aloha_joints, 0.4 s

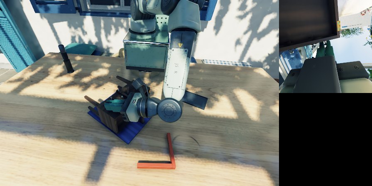R joints -27 73 -17 78 -47 80 -35, 498 -90 145, -16 -95 -25, 99 -16 -2, 6. Camera 816 61 502, -74 -9 -66, -14 99 1
[-0.464, 1.274, -0.303, 1.364, -0.824, 1.403, -0.619, 0.07]

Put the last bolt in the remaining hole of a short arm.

[-0.464, 1.281, -0.302, 1.359, -0.824, 1.401, -0.616, 0.00]
